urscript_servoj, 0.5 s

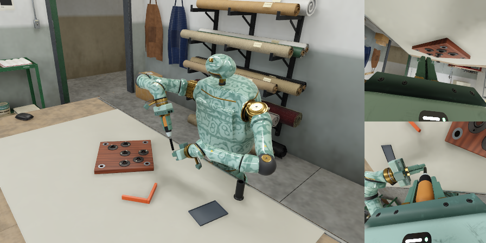R joints 116 38 -86 114 134 -87 103, 452 -55 242, 0 41 -91, 0 -91 -41, 31. L joints 75 45 -75 116 111 -48 157, 454 13 117, 0 -84 -54, 100 0 0, 3. Torso joints 217. Base. Camera 1249 939 863, -61 -68 -42, -75 66 4
servoj([2.0241, 0.6660, -1.4974, 1.9977, 2.3420, -1.5176, 1.7894]) # right
rq_move(183) # right
servoj([1.3021, 0.7936, -1.3103, 2.0245, 1.9437, -0.8350, 2.7371]) # left
rq_move(249) # left
set_torso([0.217])
set_base([0.000, 0.000, 0.0000])

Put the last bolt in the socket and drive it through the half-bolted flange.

servoj([2.0065, 0.6573, -1.5033, 1.9989, 2.3135, -1.5012, 1.7890]) # right
rq_move(254) # right
rq_move(254) # left
